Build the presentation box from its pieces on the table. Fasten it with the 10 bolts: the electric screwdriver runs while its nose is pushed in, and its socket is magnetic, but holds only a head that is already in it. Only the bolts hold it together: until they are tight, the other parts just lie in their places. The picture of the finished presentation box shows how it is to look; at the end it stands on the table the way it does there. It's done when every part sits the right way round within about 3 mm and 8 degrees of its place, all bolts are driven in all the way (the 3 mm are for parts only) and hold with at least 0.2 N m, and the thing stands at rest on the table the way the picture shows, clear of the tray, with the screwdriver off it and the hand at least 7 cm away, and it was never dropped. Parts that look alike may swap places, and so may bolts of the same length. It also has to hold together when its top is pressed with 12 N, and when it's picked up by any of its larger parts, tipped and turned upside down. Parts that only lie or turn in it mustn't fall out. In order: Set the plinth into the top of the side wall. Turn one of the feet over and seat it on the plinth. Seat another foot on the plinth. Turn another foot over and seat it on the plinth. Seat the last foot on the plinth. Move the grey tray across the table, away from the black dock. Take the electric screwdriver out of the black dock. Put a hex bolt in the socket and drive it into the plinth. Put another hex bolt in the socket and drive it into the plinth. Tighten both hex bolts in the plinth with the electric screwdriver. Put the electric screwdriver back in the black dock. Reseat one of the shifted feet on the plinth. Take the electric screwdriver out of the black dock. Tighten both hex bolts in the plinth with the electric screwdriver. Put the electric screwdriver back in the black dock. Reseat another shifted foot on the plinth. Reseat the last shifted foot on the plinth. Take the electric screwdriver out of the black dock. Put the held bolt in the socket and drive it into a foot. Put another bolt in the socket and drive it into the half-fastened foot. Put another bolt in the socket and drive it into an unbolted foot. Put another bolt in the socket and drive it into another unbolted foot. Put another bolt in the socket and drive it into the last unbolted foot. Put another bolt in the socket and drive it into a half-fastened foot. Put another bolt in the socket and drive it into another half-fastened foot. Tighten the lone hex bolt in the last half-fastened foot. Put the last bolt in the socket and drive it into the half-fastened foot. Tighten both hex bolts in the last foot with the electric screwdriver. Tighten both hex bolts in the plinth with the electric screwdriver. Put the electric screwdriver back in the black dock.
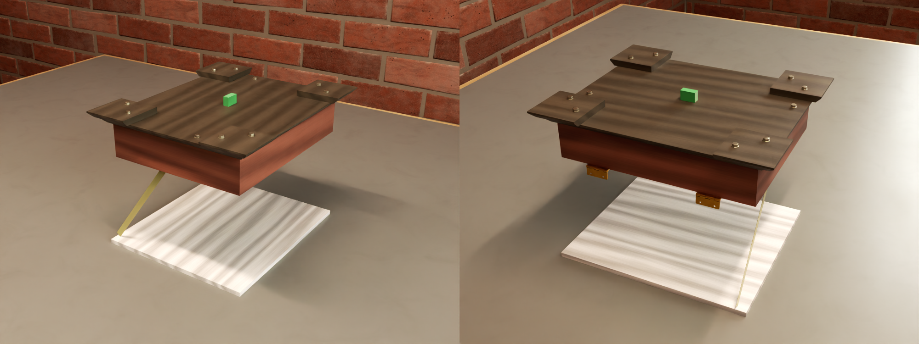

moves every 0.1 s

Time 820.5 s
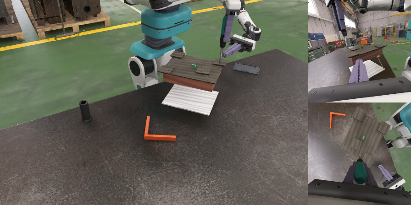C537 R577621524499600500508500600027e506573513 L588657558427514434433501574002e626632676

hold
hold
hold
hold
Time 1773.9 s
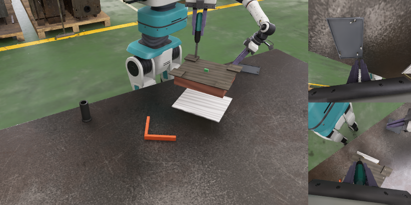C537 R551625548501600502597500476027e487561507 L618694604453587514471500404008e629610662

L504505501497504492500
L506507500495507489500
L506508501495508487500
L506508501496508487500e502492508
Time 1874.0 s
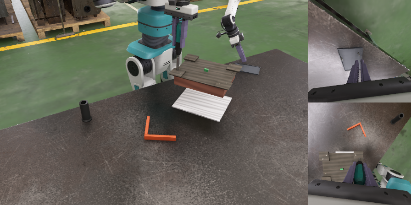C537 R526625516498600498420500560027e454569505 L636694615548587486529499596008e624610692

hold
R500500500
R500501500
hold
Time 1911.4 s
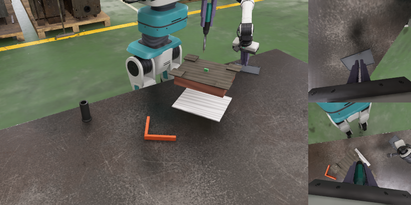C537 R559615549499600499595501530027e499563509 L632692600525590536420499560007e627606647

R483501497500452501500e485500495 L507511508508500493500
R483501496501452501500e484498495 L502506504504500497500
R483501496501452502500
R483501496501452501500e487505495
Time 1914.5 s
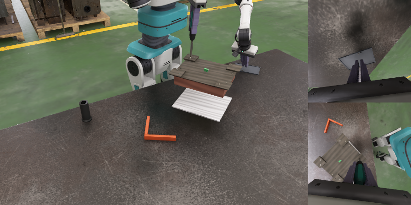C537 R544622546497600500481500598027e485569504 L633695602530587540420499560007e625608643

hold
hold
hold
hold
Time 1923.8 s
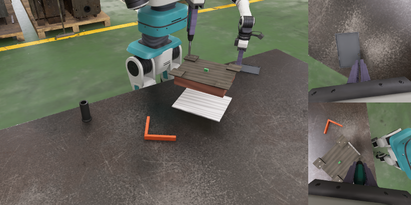C537 R542622546497600500481500598027e483570503 L623696599500600500467500406007e627615673

hold
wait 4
R500500500 L501500498
R500501500 L505501494500499500500
R500502500 L509503489500498500493
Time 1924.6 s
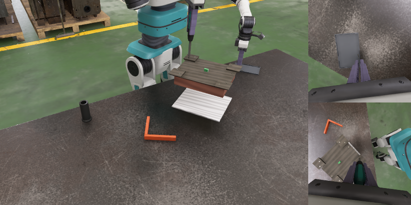C537 R542623546497600500481500598027e483570503 L624696598500600500467500405007e627615672

R500504500 L512506486500498500500
R500506500500499500500 L512507487
R500505501500498500500 L508508492499499500500
R500505501500498500500 L503507497
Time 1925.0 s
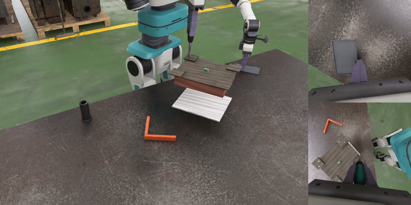C537 R542624546497600499480500598027e484571503 L628699593499600500469500405000e626617666

R500504500500497500500 L501505500
R500504500500496500500 L500503500
R500504500500496500500 L500502501
R500503500500496500500 L501501503
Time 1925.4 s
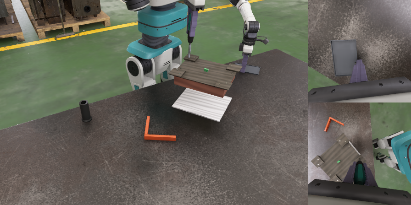C537 R542625546497600499475500597027e484571503 L628701593499600500470499405000e626617667

R500504500501496500500 L502500504
R500504500501496500500 L502500504
R500504500500496500500 L502500505
R500503500500496500500 L501499505
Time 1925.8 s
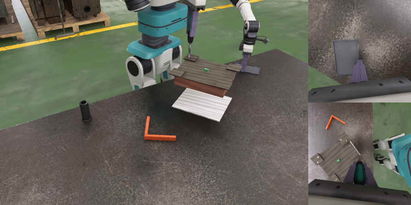C537 R542625546497600499469500595027e484571503 L629701595500600500470500405000e626617669

R500503499500495500500 L501499504
R500503499501496500500 L501500503
R501503499501496500500 L501499502
R501504500500496500500 L500496501
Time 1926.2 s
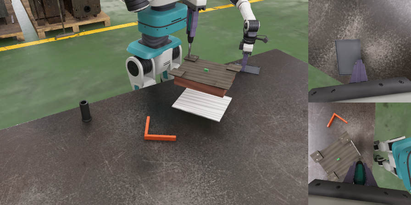C537 R542625546497600499463500593027e484572503 L630700597500600500470499405000e626616670

L499491500501499502500
R500503500500499500500 L498489501501498505514
L496491503502496511509
L495495504502494516500
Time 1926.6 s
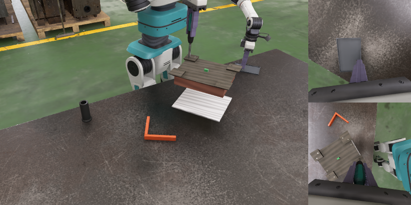C537 R542625546497600499461500592027e484572503 L629696598491600501473499404000e627615670

L493497505503493518500
L491498505504493520500
L491497505505493520500
L493497504504493517500
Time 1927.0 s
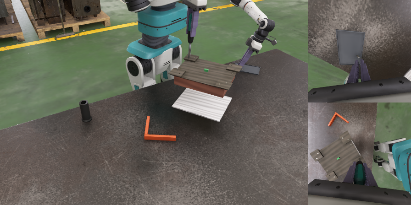C537 R542625546497600499461500592027e484572503 L625695600462592504484498401008e626617666

L496498503503495512500
L497499502502498508500
hold
hold
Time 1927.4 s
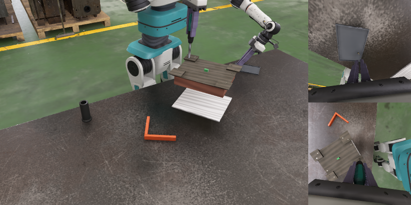C537 R542625546497600499461500592027e484572503 L624694601450586505489499401008e625618663

hold
hold
R499501500
hold
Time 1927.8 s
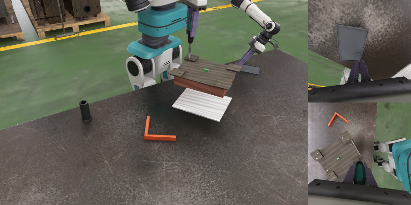C537 R542625546497600499461500592027e484572503 L624694601450586505489499401008e625618663

R500500500
R500500500
R500500500
hold
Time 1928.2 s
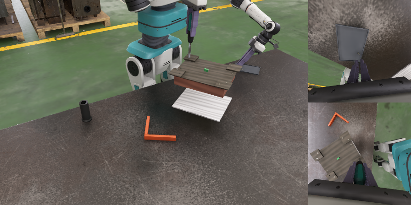C537 R542625546497600499461500592027e484572503 L624694601450586505489499401008e625618663

hold
hold
hold
R500502500
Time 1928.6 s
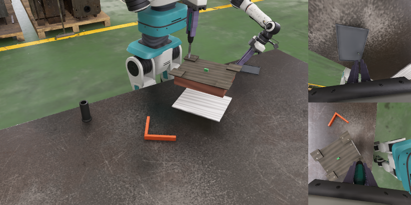C537 R542625546497600499461500592027e484572503 L624694601450586505489499401008e625618663

R500505501
R500506501
R500505501
hold
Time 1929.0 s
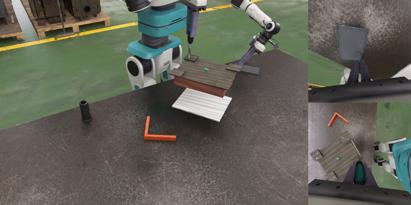C537 R542625546497600498461500592027e484572503 L624694601450586505489499401008e625618663

hold
R500504500
hold
hold
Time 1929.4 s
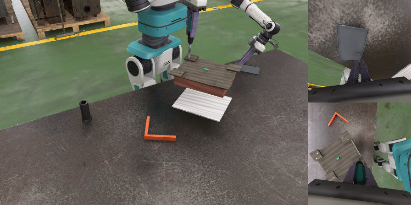C537 R542626546497600499461500592027e484572503 L624694601450586505489499401008e625618663

hold
hold
R500504500
hold
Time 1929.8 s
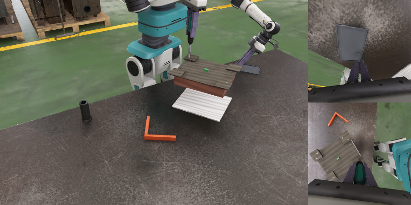C537 R542626546497600499461500592027e484573503 L624694601450586505489499401008e625618663

hold
hold
R500504500
hold
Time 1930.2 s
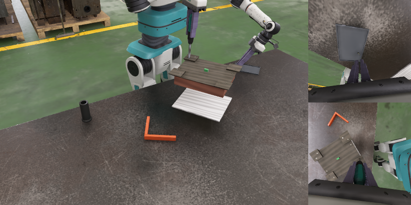C537 R542626546497600499461500592027e484573503 L624694601450586505489499401008e625618663

R500504500
R500503500
R500500500
R500499500
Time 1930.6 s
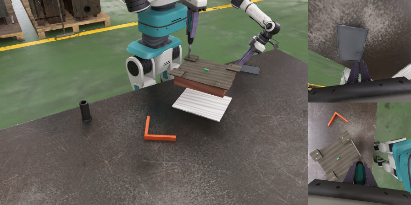C537 R542626546497600499461500592027e484573503 L624694601450586505489499401008e625618663

R500499501e499496500
hold
hold
hold
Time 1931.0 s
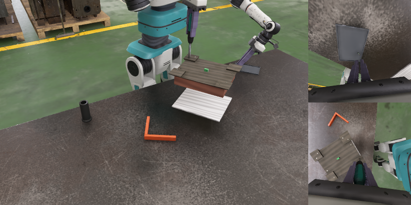C537 R542625546497600499461500592027e484571503 L624694601450586505489499401008e625618663

hold
hold
R500500500500502500500
R500500501500519500500
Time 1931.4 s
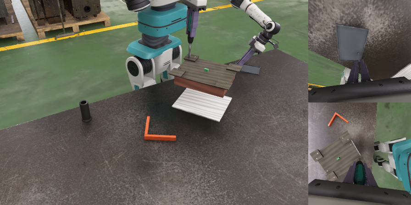C537 R542625546497600499462500592027e484571503 L624694601450586505489499401008e625618663

R500500501500539500500
R500500501501548500500e495494500
R499500501501549499500
R499500501500549500500
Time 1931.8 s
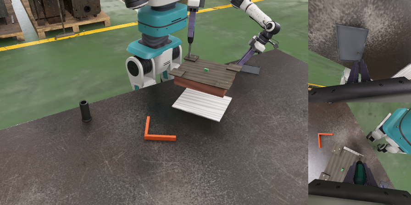C537 R542625547498600500527500596027e483569503 L624694601450586505489499401008e625618663

R500500501500550500500e495493501
R501500501501550500500
R500500501501550500500
R501500501500550500500e495492501
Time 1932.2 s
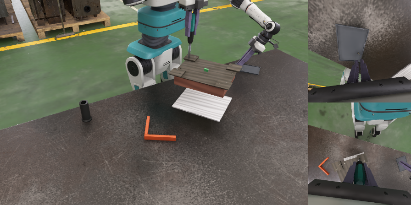C537 R542625547499600502586500550027e481567504 L624694601450586505489499401008e626618663

R501500501500550500500
R501500500500549500500 L500500500
R501500500501549500500e495492502
R501500500500550500500
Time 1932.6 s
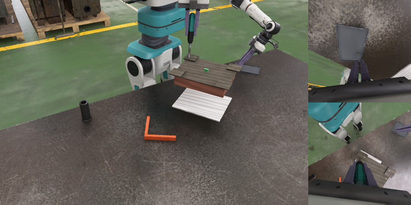C537 R543625546500600503597500477027e479563505 L624694601450586505489499401008e626618663

R501500500500550500500
R501500500500550500500
R501500500500550500500e497489503
R500500500500549499500
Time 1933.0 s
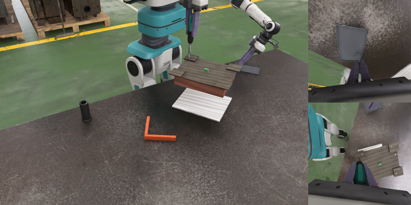C537 R543625546502600501554500416027e478559506 L624694601450586505489499401008e626618663

R500500500500549499500
R501500499500550500500
R501500499500548500500e501489504
R501500499500531500500
